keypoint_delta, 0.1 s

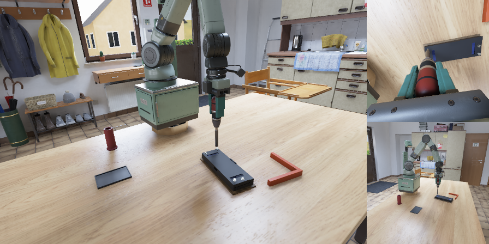R 105 246 692, 1 100 0, 37 0 -93, 35. Camera 1195, -2 37 93, 100 6 0

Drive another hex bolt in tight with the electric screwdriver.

R502503499513501469487501533
